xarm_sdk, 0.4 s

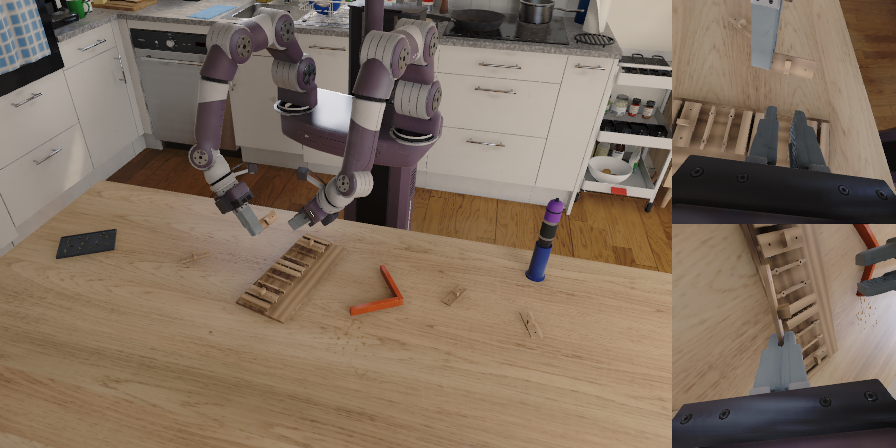R 441 -73 99, 0 60 -80, 12 79 60, 4. L 401 32 137, 0 -71 -71, -100 0 0, 18. Base. Camera 1260 636 876, -71 -40 -58, -50 87 0
right.set_servo_cartesian([440.6, -72.8, 99.0, 143.2, -4.3, 174.4])
right.set_gripper_position(34)
left.set_servo_cartesian([400.6, 31.8, 136.8, -179.7, -45.0, -90.4])
left.set_gripper_position(160)
base.move(0.0, 0.0, 0.0)

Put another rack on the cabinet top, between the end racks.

right.set_servo_cartesian([443.1, -2.2, 106.4, 135.5, -0.1, 179.6])
right.set_gripper_position(2)
left.set_servo_cartesian([400.7, 32.1, 136.8, -179.7, -44.9, -90.4])
base.move(0.0, 0.1, 0.0)
